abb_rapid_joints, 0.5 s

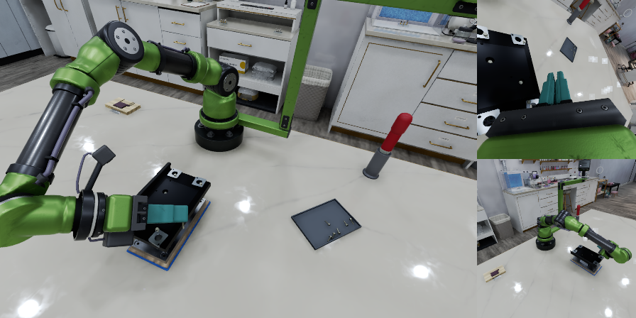R joints 20 60 38 64 -31 128 -44, 413 121 142, -65 59 -48, 14 71 69, 6. Camera 607 294 500, -70 -25 -67, -38 92 6
MoveAbsJ [20.1,60.5,38.3,64.1,-30.9,128.0,-43.7], vmax, fine, tool0;
g_MoveTo 6.0;

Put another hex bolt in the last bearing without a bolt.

MoveAbsJ [25.0,59.2,32.5,67.3,-20.6,126.7,-30.7], vmax, fine, tool0;
g_MoveTo 0.0;
